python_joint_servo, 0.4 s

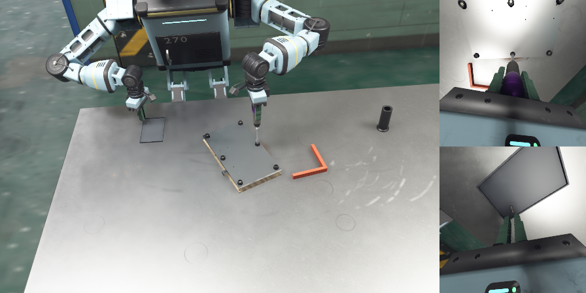R joints 71 57 -76 139 -124 91 10, 295 -220 36, 0 0 -100, 93 -37 0, 9. L joints 111 48 -83 103 -92 95 -26, 505 248 194, 0 0 -100, -99 -17 0, 34. Torso joints 419. Base. Camera 1749 168 1287, -70 -4 -71, 2 100 -8
right.servo_j([1.236, 1.001, -1.330, 2.435, -2.156, 1.595, 0.183])
right.gripper.move(0.009)
left.servo_j([1.941, 0.844, -1.443, 1.800, -1.598, 1.655, -0.452])
left.gripper.move(0.034)
torso.move(0.419)
base.move(0.000, 0.000, 0.000)

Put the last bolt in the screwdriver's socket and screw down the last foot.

right.servo_j([1.237, 1.001, -1.328, 2.436, -2.154, 1.597, 0.184])
left.servo_j([1.965, 0.839, -1.472, 1.809, -1.590, 1.648, -0.436])
left.gripper.move(0.000)
